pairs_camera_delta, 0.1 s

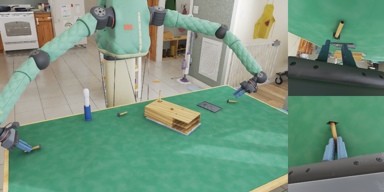R -574 260 1192, 60 58 55, 38 39 -84, 8. L 672 -7 1756, -77 61 18, 11 42 -90, 30. Base. Camera 766, 2 -91 -42

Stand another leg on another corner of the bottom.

R: position x=+3 y=-12 z=-4 rotation rx=+0.3 ry=+0.3 rz=+0.6 grip=-8 | L: position x=+0 y=+0 z=+0 | base forward=+0 left=+0 turn_left=+0.0
